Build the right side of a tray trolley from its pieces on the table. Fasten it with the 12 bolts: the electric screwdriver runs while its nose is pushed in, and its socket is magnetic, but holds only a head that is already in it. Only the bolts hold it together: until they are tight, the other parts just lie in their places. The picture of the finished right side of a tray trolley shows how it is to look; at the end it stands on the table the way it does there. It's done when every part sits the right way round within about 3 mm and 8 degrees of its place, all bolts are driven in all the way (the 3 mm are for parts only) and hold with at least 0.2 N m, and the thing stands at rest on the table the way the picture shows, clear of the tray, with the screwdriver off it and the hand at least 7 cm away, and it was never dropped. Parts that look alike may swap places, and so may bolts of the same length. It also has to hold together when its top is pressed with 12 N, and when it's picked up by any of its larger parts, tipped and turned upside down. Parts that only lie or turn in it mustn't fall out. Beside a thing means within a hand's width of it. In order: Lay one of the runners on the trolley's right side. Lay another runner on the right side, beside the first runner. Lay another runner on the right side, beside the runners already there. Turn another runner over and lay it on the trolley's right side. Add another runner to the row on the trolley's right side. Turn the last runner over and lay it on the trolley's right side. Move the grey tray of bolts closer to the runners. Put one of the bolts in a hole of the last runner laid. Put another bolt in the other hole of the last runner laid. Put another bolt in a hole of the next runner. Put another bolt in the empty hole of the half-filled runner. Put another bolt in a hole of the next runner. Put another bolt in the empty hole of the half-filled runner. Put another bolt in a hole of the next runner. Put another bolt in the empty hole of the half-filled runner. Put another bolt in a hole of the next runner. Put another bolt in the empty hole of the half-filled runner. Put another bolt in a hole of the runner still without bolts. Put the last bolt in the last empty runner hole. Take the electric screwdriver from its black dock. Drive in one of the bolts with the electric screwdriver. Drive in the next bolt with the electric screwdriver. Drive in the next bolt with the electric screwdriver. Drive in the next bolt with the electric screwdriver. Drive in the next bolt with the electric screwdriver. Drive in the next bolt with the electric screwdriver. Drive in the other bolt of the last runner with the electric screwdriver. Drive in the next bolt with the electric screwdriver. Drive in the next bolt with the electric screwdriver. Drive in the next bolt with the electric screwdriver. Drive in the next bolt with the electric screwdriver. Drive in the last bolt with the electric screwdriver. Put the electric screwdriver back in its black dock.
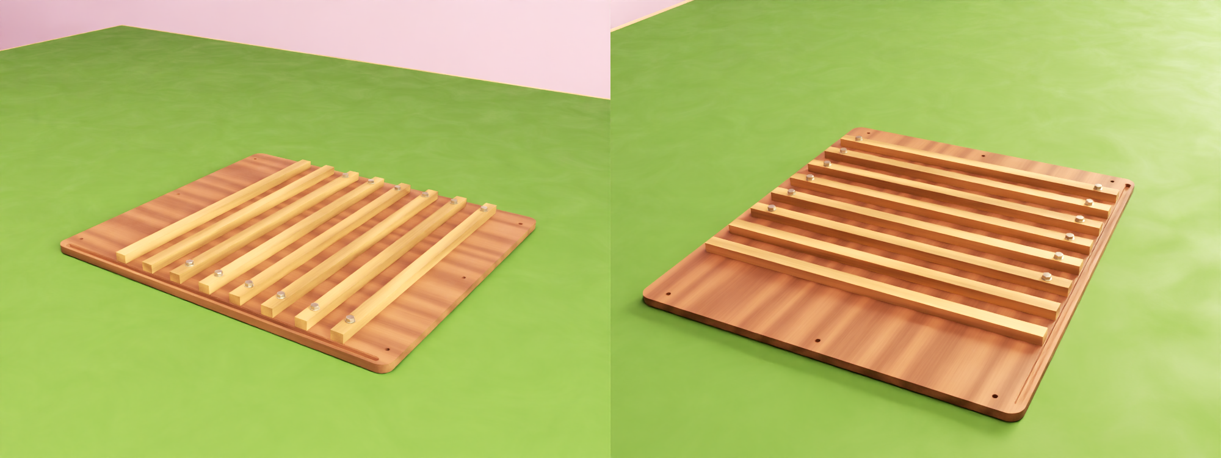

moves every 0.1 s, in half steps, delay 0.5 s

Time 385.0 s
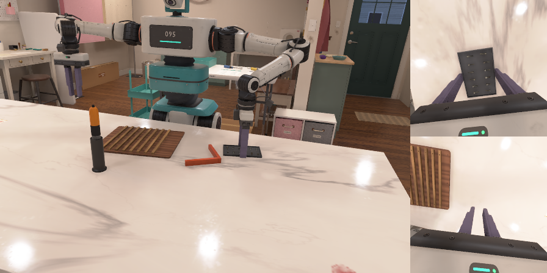C521 R367582573500600500401500515025e337514642 L542621528500600501494501400096e596527572

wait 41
L500502500500500500516
hold
hold
hold
hold
hold
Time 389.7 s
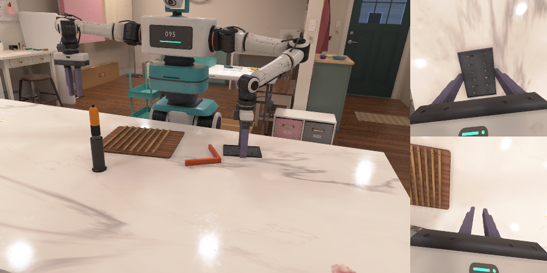C521 R367582573500600500401500515025e337514642 L542621528500600501494500400096e596527572

R503502497497496497500 L501492502500502500500
R510510486486482490500 L501470502500504500500
R519516475477466482500 L499456503500516500460
R524522469471454476500 L497464503500548500460
